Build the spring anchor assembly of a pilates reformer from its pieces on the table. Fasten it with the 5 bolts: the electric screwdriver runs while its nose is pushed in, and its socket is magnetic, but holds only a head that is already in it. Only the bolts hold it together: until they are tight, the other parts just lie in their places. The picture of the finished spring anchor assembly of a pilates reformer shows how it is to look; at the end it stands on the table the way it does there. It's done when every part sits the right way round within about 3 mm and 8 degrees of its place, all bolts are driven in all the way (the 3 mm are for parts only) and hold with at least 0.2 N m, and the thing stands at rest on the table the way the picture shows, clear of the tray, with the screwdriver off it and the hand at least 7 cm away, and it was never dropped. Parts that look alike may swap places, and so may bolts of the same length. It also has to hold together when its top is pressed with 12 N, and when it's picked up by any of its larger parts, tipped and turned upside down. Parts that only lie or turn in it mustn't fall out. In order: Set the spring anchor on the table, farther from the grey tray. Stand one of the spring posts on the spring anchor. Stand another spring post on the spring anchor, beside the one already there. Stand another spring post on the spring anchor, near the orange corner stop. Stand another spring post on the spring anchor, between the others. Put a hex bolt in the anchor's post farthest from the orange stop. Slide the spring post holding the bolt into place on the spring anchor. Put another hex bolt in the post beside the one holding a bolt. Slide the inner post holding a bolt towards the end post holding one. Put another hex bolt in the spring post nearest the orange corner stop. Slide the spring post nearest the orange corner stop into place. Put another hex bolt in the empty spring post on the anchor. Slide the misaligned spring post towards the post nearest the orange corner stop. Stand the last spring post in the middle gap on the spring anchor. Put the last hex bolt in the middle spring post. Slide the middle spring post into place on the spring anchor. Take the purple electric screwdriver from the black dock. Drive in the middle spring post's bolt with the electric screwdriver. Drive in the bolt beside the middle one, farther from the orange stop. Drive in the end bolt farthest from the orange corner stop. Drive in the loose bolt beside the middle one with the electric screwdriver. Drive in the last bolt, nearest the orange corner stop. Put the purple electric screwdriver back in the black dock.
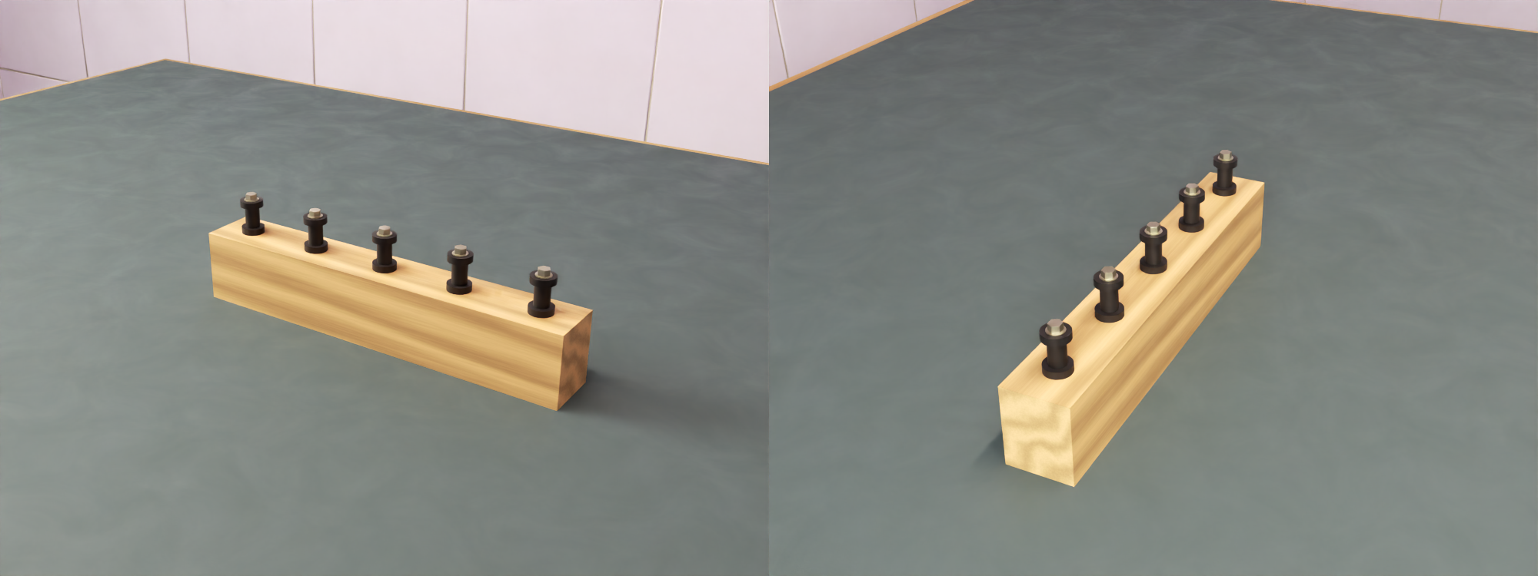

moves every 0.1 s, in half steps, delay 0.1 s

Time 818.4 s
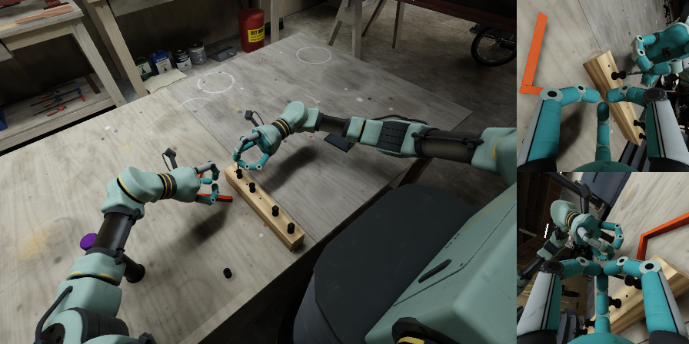C552 R476634363423512438509599507005t500489632i509504632m491504632e585621367 L461643353555565553546424546012t500514633i512493632m488493632e437597251

R502508498
R502506498
R502504500
R502504500
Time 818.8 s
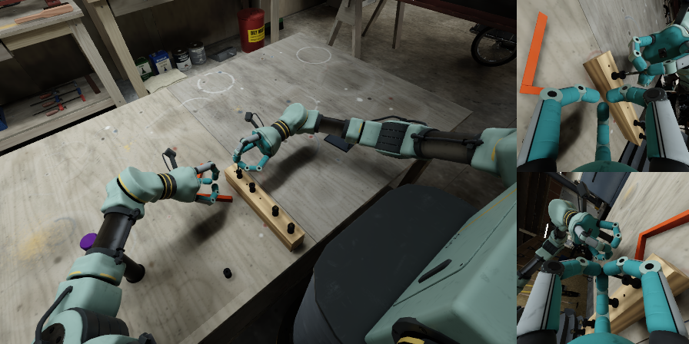C552 R476635363423512438509599507005t500489632i509504632m491504632e585621367 L461643353555565553546424546012t500514633i512493632m488493632e437597251

R502504498
R504504498
R504504498
hold
